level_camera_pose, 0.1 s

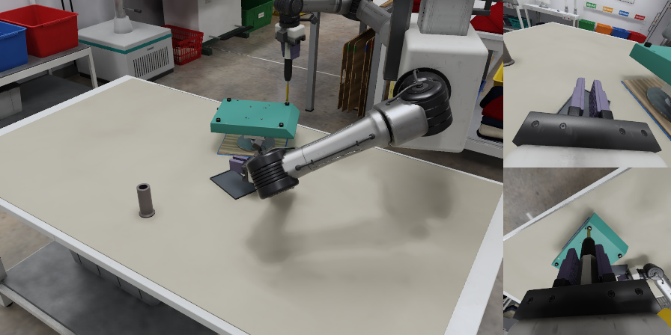R 134 577 1656, 9 99 7, 66 0 -75, 28. L -56 815 1314, -88 5 47, 47 0 88, 12. Base. Camera 899, 0 53 85, 100 1 0
R534644664509599507566500425028 L486704579412505547547500588012 B500500500

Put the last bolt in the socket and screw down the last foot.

R533644664509599507566500425000
